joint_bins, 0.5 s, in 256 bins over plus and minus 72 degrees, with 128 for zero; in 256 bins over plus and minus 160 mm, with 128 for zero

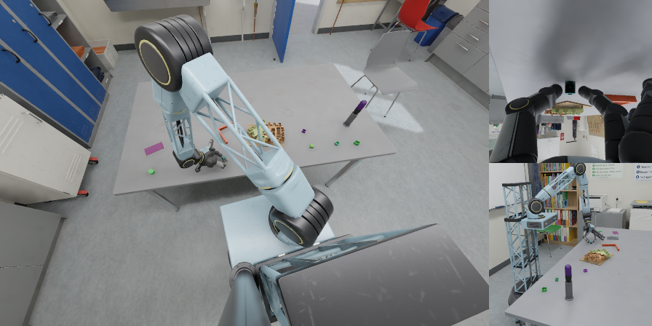R joints -33 48 10 123 -70 50 84, 524 184 29, 28 -58 -77, 92 40 4, 29, tips 0 -27 176, 30 124 157, 0 25 178, -30 124 157. Torso joints 505. Base. Camera 3 186 879, 47 -13 -88, -26 -96 0

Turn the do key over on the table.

128 128 128 128 128 128 128 23 128 133 128 128 128 128 128 121 128 128 128 128 128 128 128 128
